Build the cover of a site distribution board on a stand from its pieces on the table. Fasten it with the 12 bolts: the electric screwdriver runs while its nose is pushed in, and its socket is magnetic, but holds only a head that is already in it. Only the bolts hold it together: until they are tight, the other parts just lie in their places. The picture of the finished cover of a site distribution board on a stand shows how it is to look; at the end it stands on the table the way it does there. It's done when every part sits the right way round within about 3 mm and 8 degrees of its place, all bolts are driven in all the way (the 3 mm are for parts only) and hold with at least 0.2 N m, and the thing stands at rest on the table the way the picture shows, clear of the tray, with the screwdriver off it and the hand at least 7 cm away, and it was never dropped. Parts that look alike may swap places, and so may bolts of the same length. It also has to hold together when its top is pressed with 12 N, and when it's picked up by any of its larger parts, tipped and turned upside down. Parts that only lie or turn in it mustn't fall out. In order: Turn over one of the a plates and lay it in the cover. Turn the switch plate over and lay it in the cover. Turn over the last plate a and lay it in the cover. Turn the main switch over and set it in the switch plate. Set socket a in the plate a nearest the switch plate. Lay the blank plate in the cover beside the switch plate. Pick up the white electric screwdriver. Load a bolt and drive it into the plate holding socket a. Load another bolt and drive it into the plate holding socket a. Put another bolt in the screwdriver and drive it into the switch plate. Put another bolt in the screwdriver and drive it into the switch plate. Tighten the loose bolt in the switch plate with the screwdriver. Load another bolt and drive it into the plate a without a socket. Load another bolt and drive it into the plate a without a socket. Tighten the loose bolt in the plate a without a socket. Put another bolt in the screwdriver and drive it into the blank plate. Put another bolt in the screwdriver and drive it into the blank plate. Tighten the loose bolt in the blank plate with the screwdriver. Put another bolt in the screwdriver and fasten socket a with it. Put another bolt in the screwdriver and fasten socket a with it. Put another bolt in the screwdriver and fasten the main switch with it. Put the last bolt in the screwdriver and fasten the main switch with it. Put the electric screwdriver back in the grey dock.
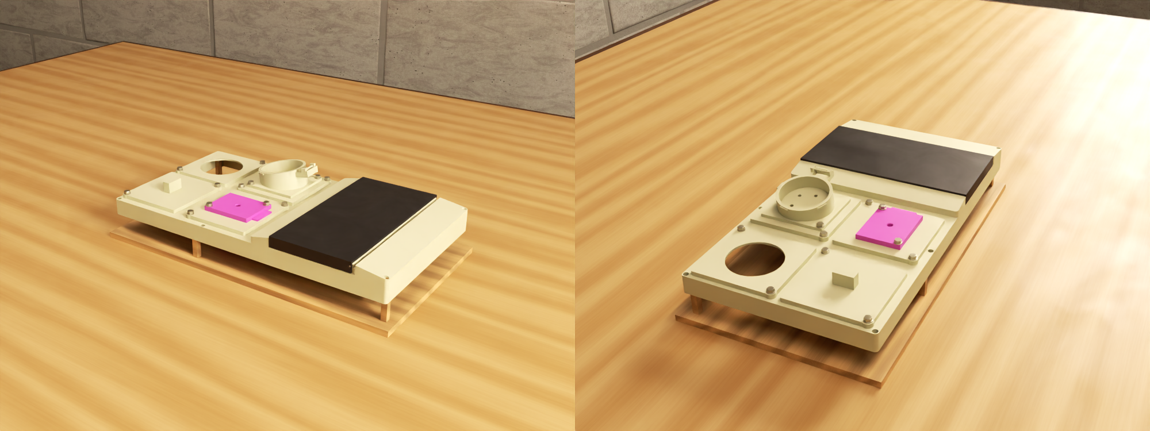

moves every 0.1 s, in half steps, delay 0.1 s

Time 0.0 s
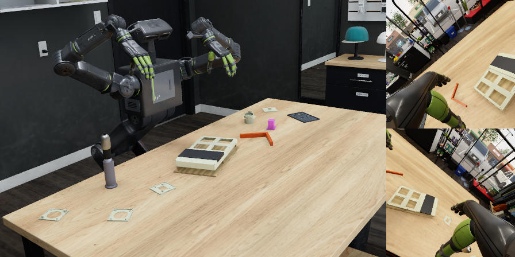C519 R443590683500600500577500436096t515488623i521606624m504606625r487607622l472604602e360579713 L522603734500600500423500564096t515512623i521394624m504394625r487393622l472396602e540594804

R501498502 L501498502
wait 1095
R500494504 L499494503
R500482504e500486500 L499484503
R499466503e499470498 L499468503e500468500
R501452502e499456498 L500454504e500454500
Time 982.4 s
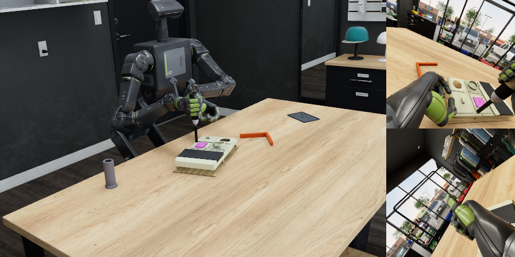C519 R508626701597493477476493403000t566595580i522535572m505530567r489529566l472541573e404663761 L506658731483552416402500520002t518465606i518440608m507456574r490460566l478461559e534643837

hold
R498508501
hold
hold
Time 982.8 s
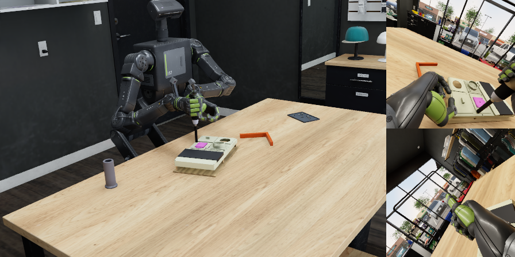C519 R508626701597493477476493403000t566595580i522535572m505530567r489529566l472541573e404663761 L506658731483552416402500520002t518465606i518440608m507456574r490460566l478461559e534643837

hold
hold
Ri500502494l500500499
Rm500504493
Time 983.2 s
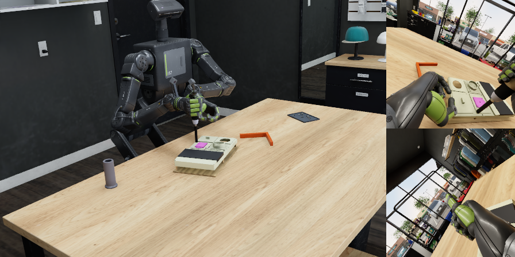C519 R508626701597493477477493403000t566595580i522535572m505530566r489529566l472541573e404663761 L506658731483552416402500520002t518465606i518440608m507456574r490460566l478461559e534643837

hold
hold
hold
hold
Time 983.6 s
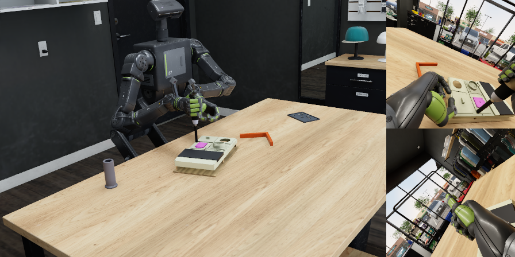C519 R508626701597493477476493403000t566595580i522535572m505530566r489529566l472541573e404663761 L506658731483552416402500520002t518465606i518440608m507456574r490460566l478461559e534643837

hold
hold
hold
hold
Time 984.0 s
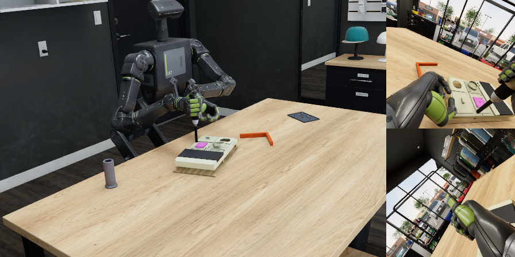C519 R508626701597493477476493403000t566595580i522535572m505530566r489529566l472541573e404663761 L506658731483552416402500520002t518465606i518440608m507456574r490460566l478461559e534643837

hold
hold
hold
hold
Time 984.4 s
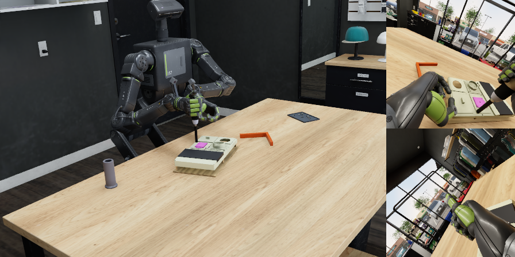C519 R508626701597493477476493403000t566595580i522535572m505530566r489529566l472541573e404663761 L506658731483552416402500520002t518465606i518440608m507456574r490460566l478461559e534643837

hold
hold
hold
R500502500
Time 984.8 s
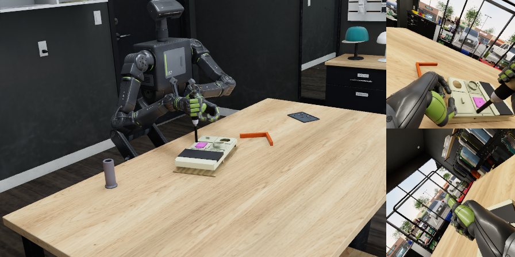C519 R508626701597493477476493403000t566595580i522535572m505530566r489529566l472541573e404663761 L506658731483552416402500520002t518465606i518440608m507456574r490460566l478461559e534643837

R500498500
R501496502e498498497
R500494500
R499496494506500499500
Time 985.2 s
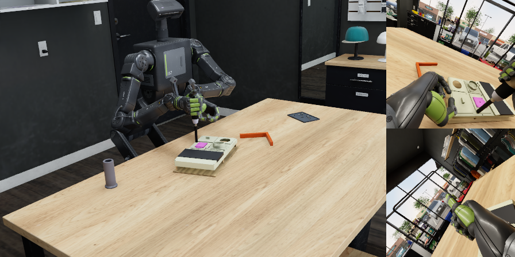C519 R508625700597493477476493403000t566595580i522535572m505530566r489529566l472541573e404663760 L506658731483552416402500520002t518465606i518440608m507456574r490460566l478461559e534643837

R495498484512500497500
R490498473518500496500
R489500462523500495500e490476473
R488502458527500495500
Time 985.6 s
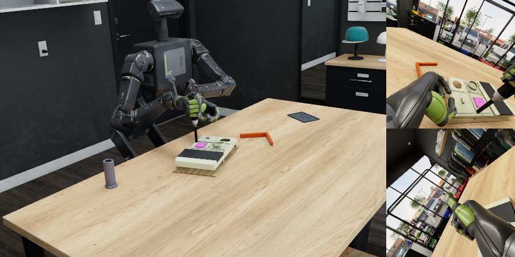C519 R506626694597493476476507403000t566595580i522535572m505530566r489529566l472540573e403659756 L506658731483552416402500520002t518465606i518440608m507456574r490460566l478461559e534643837

R488502458527502495500e491470470
R488504461526500496500
R488506465524500497500
R490504473517500497500
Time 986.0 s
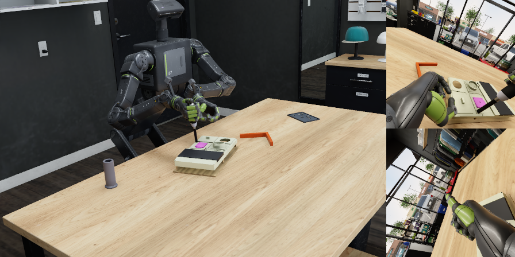C519 R504628685596493474477528407000t566595580i522535572m505530566r489529566l472540573e402654751 L506658731483552416402500520002t518465606i518440608m507456574r490460566l478461559e534643837

R493502485511500498500
R496496493506500501500
R499490498
R500482500r500502495
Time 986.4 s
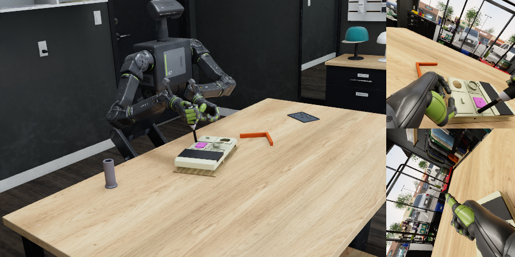C519 R503628682596494473477533408000t566595580i522535572m505530566r489529566l472540573e401652749 L506658731483552416402500520002t518465606i518440608m507456574r490460566l478461559e534643837

R499478498
R500478500
R501480502
R506476501495500503500e503488489
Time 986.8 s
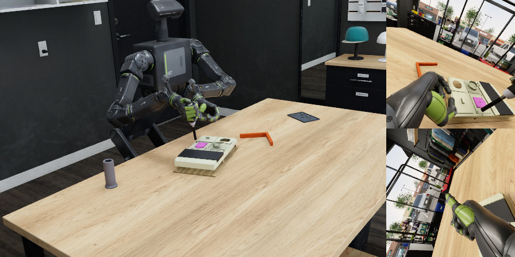C519 R503625681596494474477532408000t566595580i522535572m505530566r489529565l472540573e402651748 L506658731483552416402500520002t518465606i518440608m507456574r490460566l478461559e534643837

R513470502489500505500
R528466499478502506500
R543466497467502508500
R550474497461502510500e551514499
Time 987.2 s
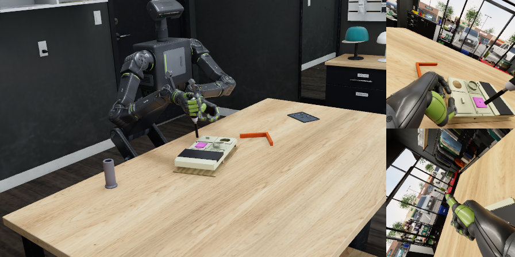C519 R508619680596494474475520405000t566595580i522535571m505530566r489529565l472540573e405650746 L506658731483552416402500520002t518465606i518440608m507456574r490460566l478461559e534642837

R547484500463504509500
R534500502473504505500
R524512504482502504500e524516513
R509518504
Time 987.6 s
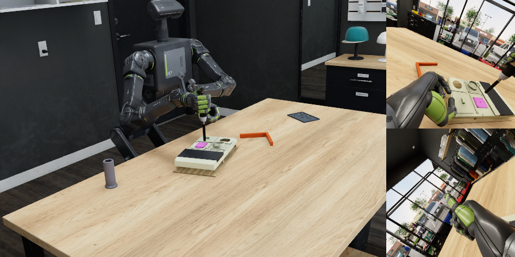C519 R517618680596492473473494404000t566595580i522535571m505530566r489529565l472540573e417655748 L506658731483552416402500520002t518465606i518440608m507456574r490460566l478461559e534643837

R502518503498500501500
R499514503
R499506503
R499500503
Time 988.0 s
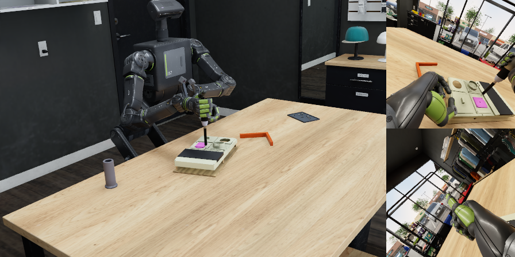C519 R518622680596492474473493404000t566595580i522535571m505530566r489529565l472540573e418657750 L506658731483552416402500520002t518465606i518440608m507456574r490460566l478461559e534643837

hold
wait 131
L503498505
R500498500 L512498512502498499500
R499500498 L527500521504498500500t500501500e522494512
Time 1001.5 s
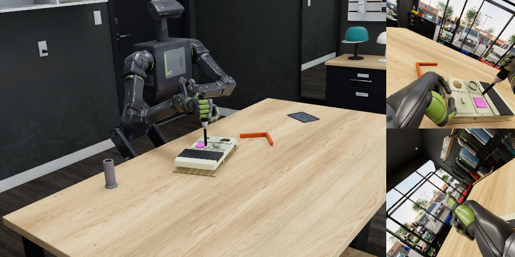C519 R518622679596492473473493404000t566595580i522535571m505530566r489529565l472540573e418657750 L507658732483553417402500519002t518465606i518440608m507456574r490460566l478461559e535643838

R499502498 L544502534507496500500
R500504500 L562506547512496500500
R500504504 L574510555513496499500e550492547
R500504504 L581512558513494499500
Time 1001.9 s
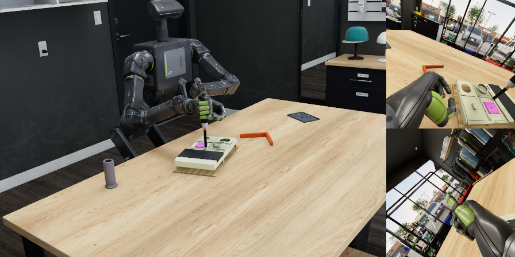C519 R518623679596492473473493404000t566595580i522535571m505530566r489529565l472540573e418657751 L518660740486558420401499517002t518466606i518440608m507456574r490460566l478461559e544642846

R500506504 L583508559513494499500e549486552
R499508503 L582508560513494499500
R499508503 L578508562515494498500e542484557
L578510562515494498500
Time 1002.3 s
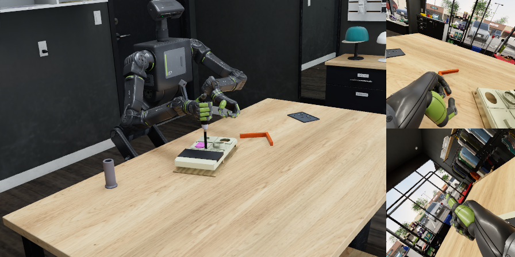C519 R518625679596492474473493404000t566595580i522535571m505530566r489529565l472540573e418658752 L536662753490566426401498512002t518466606i518440608m507456574r490460566l478461559e554639859

R501506502 L577508553513494499500e534480552
L578508551513494499500
L575506550515494498500
L576506554515492498500e525478548
